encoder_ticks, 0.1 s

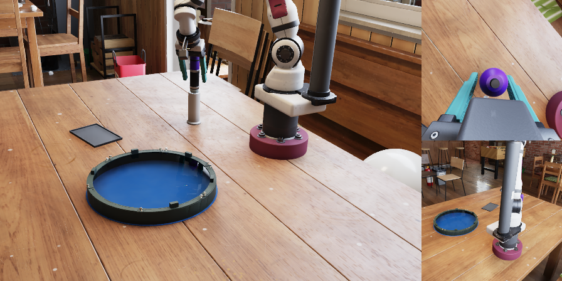R joints 44 13 129 -50 52 103, 141 -276 155, -29 -30 -91, -73 69 0, 52. Camera 787 1018 585, -44 -80 -41, -88 47 3
2548,2193,3512,1480,2641,3224,52

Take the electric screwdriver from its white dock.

2560,2192,3513,1470,2637,3223,52
